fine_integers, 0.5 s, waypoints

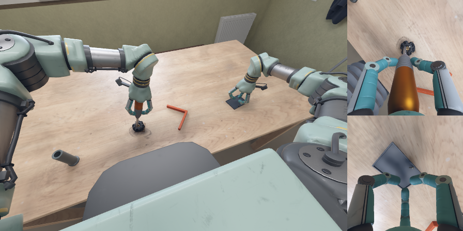R 447 -560 799, 0 1 -100, -46 89 1, 23, tips 0 -20 132, 17 10 133, -17 10 133. L 468 13 912, -2 29 -96, 99 -10 -5, 29, tips 0 21 146, 19 -15 145, -20 -9 145. Base. Camera 94 -27 1357, 54 -19 -82, -33 -94 0
44746,-55999,79942,-7372,30530,133,2348,0,-1966,13242,1679,953,13251,-1746,1025,13274,46766,1296,91242,-21528,-19359,-2719,2865,0,2127,14565,1877,-1482,14509,-1963,-948,14501,0,0,0

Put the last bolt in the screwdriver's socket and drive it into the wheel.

44772,-56026,79909,-7372,30532,139,2374,0,-1962,13242,1706,963,13266,-1772,1031,13288,46791,-722,90386,-20438,-18416,-4118,1360,0,-302,13279,-841,510,12606,879,465,12622,-2,9,0
